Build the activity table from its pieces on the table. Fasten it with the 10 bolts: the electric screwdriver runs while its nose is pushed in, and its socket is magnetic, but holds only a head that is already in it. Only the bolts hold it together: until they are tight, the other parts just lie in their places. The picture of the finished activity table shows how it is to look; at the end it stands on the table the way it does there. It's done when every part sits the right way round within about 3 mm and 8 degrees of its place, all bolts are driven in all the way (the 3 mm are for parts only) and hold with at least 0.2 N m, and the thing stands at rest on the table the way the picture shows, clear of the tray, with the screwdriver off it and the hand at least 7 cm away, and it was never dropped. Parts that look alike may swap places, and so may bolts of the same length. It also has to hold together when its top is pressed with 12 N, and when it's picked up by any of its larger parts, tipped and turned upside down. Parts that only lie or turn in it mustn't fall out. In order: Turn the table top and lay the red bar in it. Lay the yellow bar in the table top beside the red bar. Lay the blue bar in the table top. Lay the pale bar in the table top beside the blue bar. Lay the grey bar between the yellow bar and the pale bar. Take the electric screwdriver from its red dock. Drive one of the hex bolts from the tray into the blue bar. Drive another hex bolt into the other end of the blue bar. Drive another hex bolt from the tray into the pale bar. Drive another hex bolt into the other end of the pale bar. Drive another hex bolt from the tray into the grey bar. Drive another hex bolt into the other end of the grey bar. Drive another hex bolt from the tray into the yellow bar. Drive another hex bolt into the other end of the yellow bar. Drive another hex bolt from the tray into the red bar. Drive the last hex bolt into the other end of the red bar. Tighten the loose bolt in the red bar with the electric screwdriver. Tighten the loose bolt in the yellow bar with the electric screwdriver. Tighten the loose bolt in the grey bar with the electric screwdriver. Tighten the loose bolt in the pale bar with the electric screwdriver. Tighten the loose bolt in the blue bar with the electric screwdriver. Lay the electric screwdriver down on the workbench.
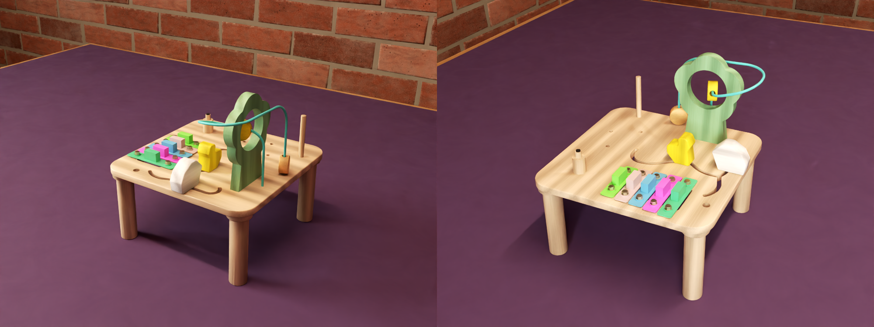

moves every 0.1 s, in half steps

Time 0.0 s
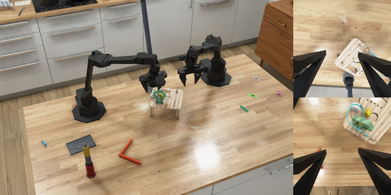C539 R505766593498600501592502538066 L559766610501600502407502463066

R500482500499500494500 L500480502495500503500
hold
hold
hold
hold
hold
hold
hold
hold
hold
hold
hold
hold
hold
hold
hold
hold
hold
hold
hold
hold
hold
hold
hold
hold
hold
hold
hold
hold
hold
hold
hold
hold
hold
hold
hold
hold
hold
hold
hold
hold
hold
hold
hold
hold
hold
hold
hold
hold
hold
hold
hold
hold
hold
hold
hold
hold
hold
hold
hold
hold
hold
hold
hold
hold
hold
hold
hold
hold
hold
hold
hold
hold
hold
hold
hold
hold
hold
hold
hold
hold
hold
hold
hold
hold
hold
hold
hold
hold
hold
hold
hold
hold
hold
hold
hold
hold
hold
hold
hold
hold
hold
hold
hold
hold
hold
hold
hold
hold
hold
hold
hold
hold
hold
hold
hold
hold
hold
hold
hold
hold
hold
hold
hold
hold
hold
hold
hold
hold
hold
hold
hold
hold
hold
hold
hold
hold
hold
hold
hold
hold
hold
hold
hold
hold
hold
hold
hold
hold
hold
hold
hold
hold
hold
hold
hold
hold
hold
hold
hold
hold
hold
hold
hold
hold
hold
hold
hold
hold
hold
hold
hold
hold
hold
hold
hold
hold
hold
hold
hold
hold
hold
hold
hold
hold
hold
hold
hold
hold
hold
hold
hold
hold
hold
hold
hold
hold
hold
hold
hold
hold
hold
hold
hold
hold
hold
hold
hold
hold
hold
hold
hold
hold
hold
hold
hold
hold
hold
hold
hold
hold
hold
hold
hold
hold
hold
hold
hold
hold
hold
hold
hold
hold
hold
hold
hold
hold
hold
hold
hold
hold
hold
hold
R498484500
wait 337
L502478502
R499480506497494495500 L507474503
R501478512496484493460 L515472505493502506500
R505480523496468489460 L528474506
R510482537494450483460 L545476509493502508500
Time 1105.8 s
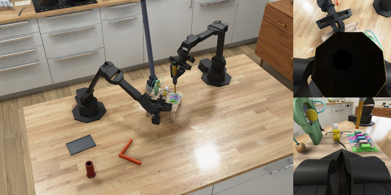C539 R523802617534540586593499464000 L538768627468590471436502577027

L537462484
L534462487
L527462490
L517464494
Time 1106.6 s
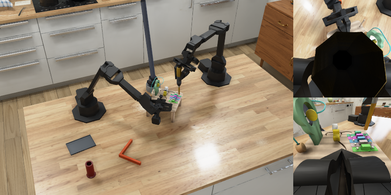C539 R523802617534540586593499464000 L543769625468590471436502577027

L504468501
L504468501
hold
hold
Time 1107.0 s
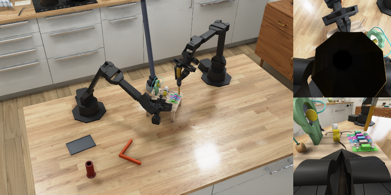C539 R523802617534540586593499464000 L543770625468590471436502577027

L504462499
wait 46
L504462499
L506466501
L506470501
L508472500
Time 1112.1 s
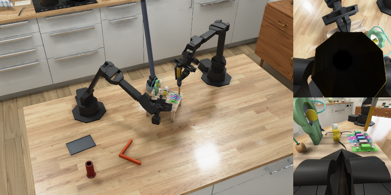C539 R523802617534539586593500464000 L544770625468590471436502577027

L506470501
L506470501
L504470501
L504470501
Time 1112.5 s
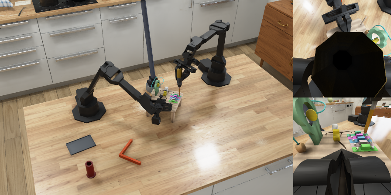C539 R523802617534539586593500464000 L544772625468590471436502577027

L504472501
L507474503
L507476503
L507478503
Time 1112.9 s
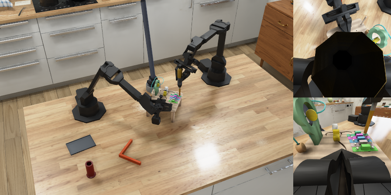C539 R523802617534539586593500464000 L544772625467590470436502577027

hold
L504476501
L504476501
hold
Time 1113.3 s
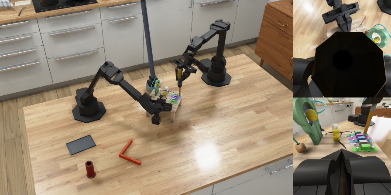C539 R523802617534539586593500464000 L545773626467589470436502577027

hold
hold
hold
hold
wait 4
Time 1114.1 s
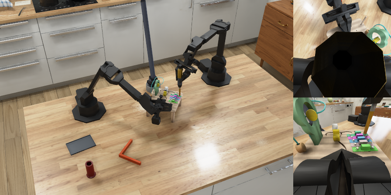C539 R523802617534539586593500464000 L545773626467589470436502577027

hold
hold
hold
hold
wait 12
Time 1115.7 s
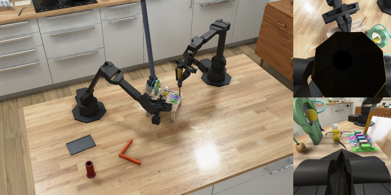C539 R523802617534539586593500464000 L545773626467589470436502577027

hold
L504478501
L505484505
L506490507
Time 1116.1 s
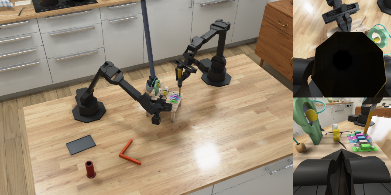C539 R523802617534539586593500464000 L545772626466589470436502577027

L508496509
L508504509
L508508509
L508512509
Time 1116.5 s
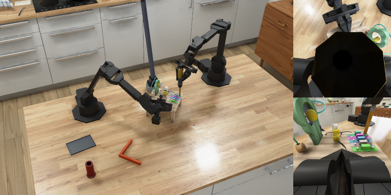C539 R523802617534539586593500464000 L545773626465588468436502577027

L508514509
L508514509
hold
L506514507
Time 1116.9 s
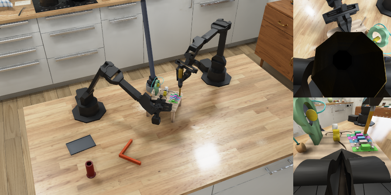C539 R523802617534539586593500464000 L546774627464587467436503577027

hold
L505514505
hold
L505514505
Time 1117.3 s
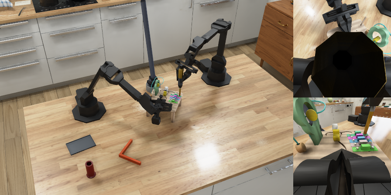C539 R523802617534539586593500464000 L546774627464587467436503577027

hold
L505514505
hold
L505516505
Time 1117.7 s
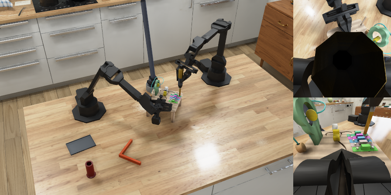C539 R523802617534539586593500464000 L546774627464587467436503577027

hold
hold
hold
hold
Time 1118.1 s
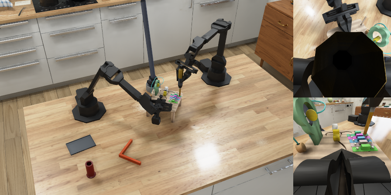C539 R523802617534539586593500464000 L546774627464587467436503577027

L505516505
hold
hold
hold
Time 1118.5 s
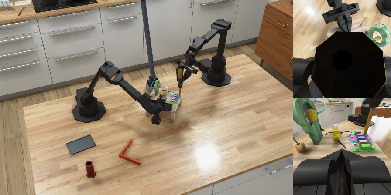C539 R523802617534539586593500464000 L546774627464587467435502576027

L505516505
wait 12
L502510502
L497498496
L492486491
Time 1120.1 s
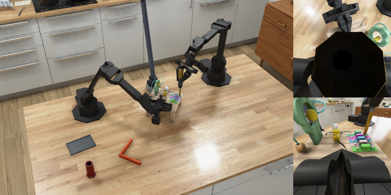C539 R523802617534539586593500464000 L546774627464587467436502576027

L489474486
L486466482
L486460481
L488450482
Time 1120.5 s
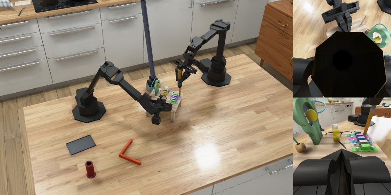C539 R523802617534539586593500464000 L544773625467590471436502577027

L494440489
L496434493
L499444494
L496452493
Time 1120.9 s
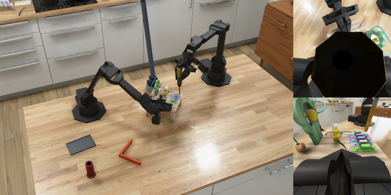C539 R523802617534539586593500464000 L544770625468590471436502577027

L491456488
L486460482
L481466477
L481472477
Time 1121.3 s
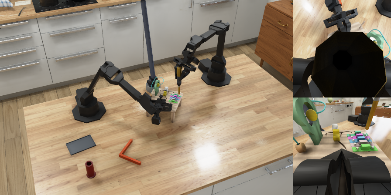C539 R523802617534539586593500464000 L543768623467590471436502577027

L481472479
L487474484
L491476486
L498476490
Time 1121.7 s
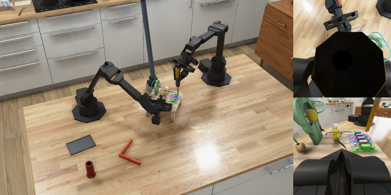C539 R523802617534539586593500464000 L541769621467590471436502577027

L503474495
L506474499
hold
hold
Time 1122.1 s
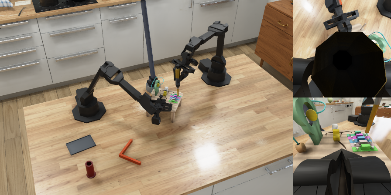C539 R523802617534539586593500464000 L541770621467590471436502577027

L504468499
hold
hold
hold
hold
hold
hold
hold
hold
R495508497
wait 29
L504466499
L508468498
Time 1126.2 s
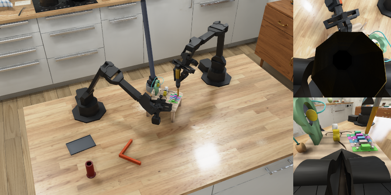C539 R523802617534539586593500464000 L541770621468590471436502577027

L508470500
L510470500
L510468500
L508466500
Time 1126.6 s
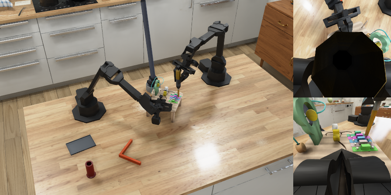C539 R523802617534539586593500464000 L542772621468590472436502577027

L506466501
L506466501
L506468501
L507472503
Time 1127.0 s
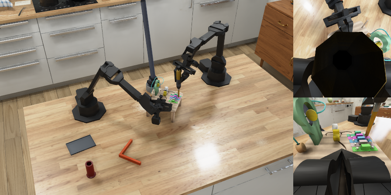C539 R523802617534539586593500464000 L543772622467590471436502577027

L507474503
L507478503
L507478503
hold
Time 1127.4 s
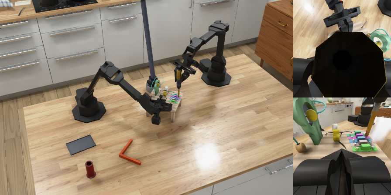C539 R523802617534539586593500464000 L543772622467589470436502577027

hold
hold
hold
hold
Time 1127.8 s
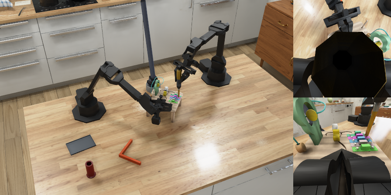C539 R523802617534539586593500464000 L543772622466589470436502577027

hold
hold
hold
hold
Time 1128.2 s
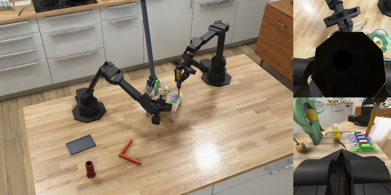C539 R523802617534539586593500464000 L543772622466589470436502577027

hold
hold
hold
hold
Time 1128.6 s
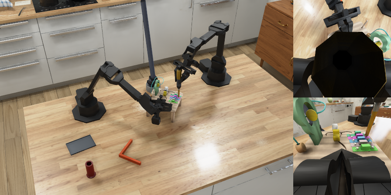C539 R523802617534539586593500464000 L543772622466589470436502577027

hold
hold
hold
hold
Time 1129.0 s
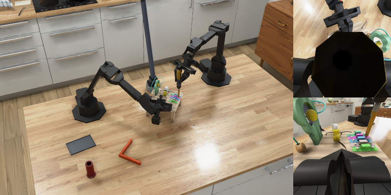C539 R523802617534539586593500463000 L543772622466589470436502577027

hold
hold
hold
hold
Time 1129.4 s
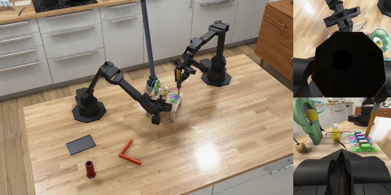C539 R523802617534539586593500463000 L543772622466589470436502577027

hold
hold
hold
hold
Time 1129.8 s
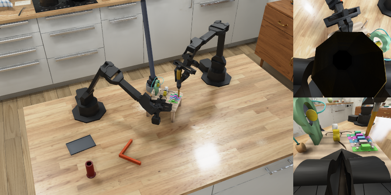C539 R523802617534539586593500463000 L543772622466589470436502577027

hold
hold
hold
hold
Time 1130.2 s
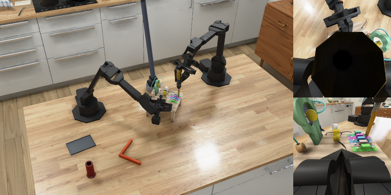C539 R523802617534539586593500463000 L543772622466589470436502577027

hold
L504480501
L507486505
L508494507
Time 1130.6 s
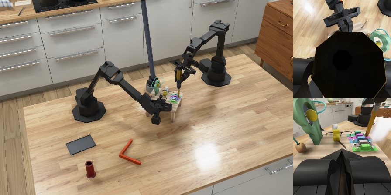C539 R523802617534539586593500463000 L543772622466589470436502577027

L509500506
L510506508
L510510508
L510514508
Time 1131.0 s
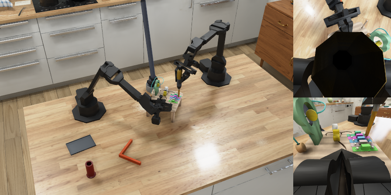C539 R523802617534539586593500463000 L543773623465588468436502577027

L510516508
L510516508
hold
L509516506
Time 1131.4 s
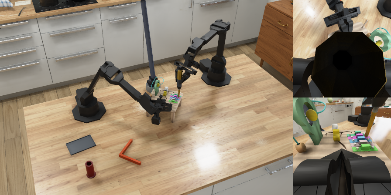C539 R523802617534539586593500463000 L544774623464587467436502577027

hold
hold
hold
L507516505
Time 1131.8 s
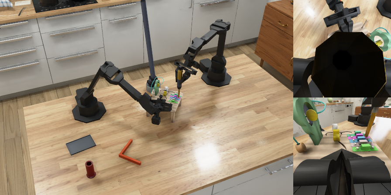C539 R523802617534539586593500463000 L544774623464587467436503577027

hold
hold
L507516503
hold
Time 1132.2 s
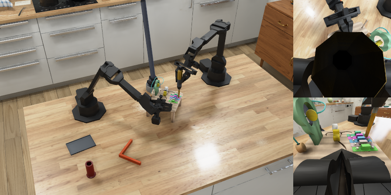C539 R523802617534539586593500463000 L544774623464587467436503577027

hold
L507518505
hold
hold
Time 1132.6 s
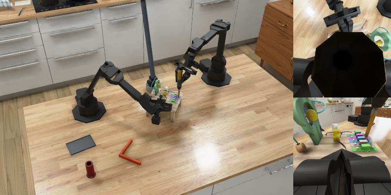C539 R523802617534539586593500463000 L544774623463587467436503577027

hold
hold
L505516505
hold
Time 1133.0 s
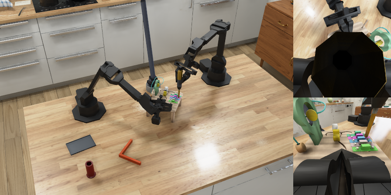C539 R523802617534539586593500463000 L544774623464587467436502576027

hold
hold
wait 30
L505512503
L500502498
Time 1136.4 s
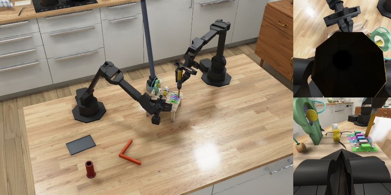C539 R523802617534539586593500463000 L544774623464587467436502576027

L494490493
L491478488
L490470484
L490462480
